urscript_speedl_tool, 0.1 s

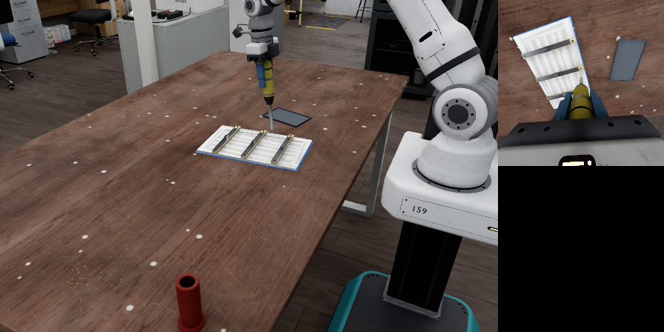R 51 419 1215, 11 99 -6, 53 0 85, 34. Base. Camera 603, 0 51 86, 100 0 0

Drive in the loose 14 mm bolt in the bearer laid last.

speedl(in_tool([-0.071, 0.006, -0.031, 0.00, 0.00, 0.00]), a=5)
rq_move(255)
set_base([0.000, 0.000, 0.00])
